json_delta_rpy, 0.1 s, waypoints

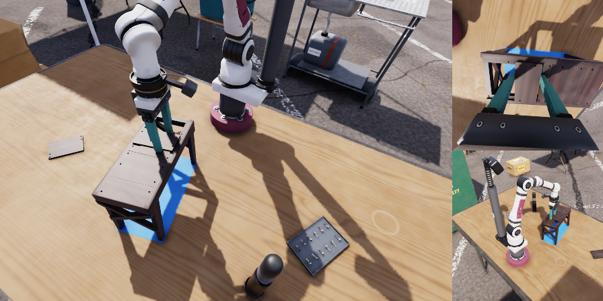R 366 -10 203, 0 4 -100, 96 26 1, 54. Camera 645 293 619, -59 -28 -76, -49 87 7

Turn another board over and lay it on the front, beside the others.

{"arm": {"position": {"x": 0.1, "y": -0.2, "z": -2.7}, "rotation": {"roll": -1.3, "pitch": -0.6, "yaw": 0.0}, "grip": 0.59}}
